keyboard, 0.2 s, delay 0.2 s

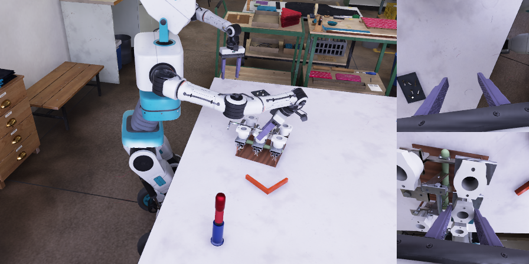R 315 912 1379, -45 87 21, -42 0 -91, 52. L 197 839 1851, -1 100 0, -96 -1 -27, 72. Base. Camera 1041, 1 55 83, 100 -2 0

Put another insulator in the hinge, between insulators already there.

R> f1 x10
